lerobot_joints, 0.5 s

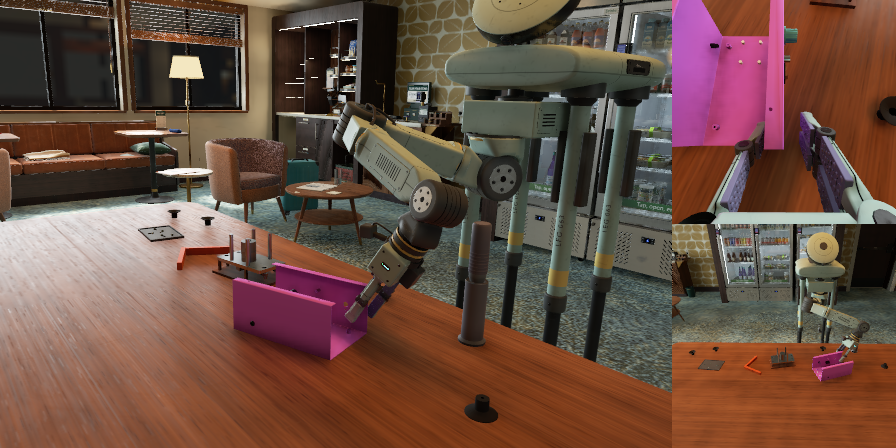R joints 25 109 -103 106 -91 101 148, 710 91 47, 18 -50 -85, -94 -33 0, 40. Torso joints 580. Base. Camera 1308 751 419, -61 -76 -24, -78 62 2
{"j1.pos": 25.2, "j2.pos": 109.1, "j3.pos": -102.6, "j4.pos": 105.7, "j5.pos": -91.4, "j6.pos": 100.6, "j7.pos": 147.9, "grip.pos": 34, "t1.pos": 580.1, "forward.pos": 0.0, "left.pos": 0.0, "turn_left.pos": 0.0}

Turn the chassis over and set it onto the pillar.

{"j1.pos": 25.2, "j2.pos": 109.1, "j3.pos": -102.6, "j4.pos": 105.7, "j5.pos": -91.4, "j6.pos": 100.6, "j7.pos": 147.9, "grip.pos": 0, "t1.pos": 580.2, "forward.pos": 0.0, "left.pos": -0.2, "turn_left.pos": 0.0}
